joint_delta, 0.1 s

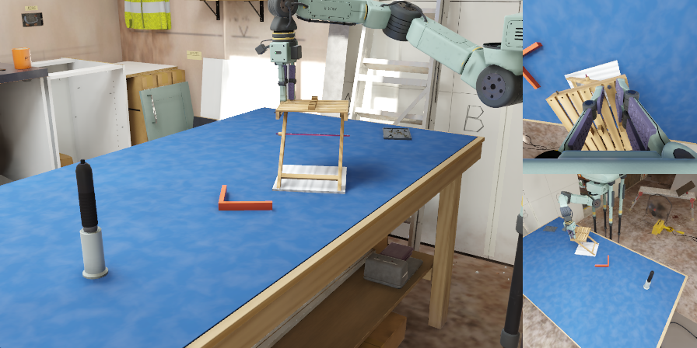R joints 20 114 -91 73 -65 97 44, 772 193 226, -4 0 -100, 18 -98 -1, 19. Torso joints 616. Base. Camera -122 1554 529, 56 -77 -32, -81 -58 -1

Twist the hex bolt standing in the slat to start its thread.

R500500500500500500500493 B500500500
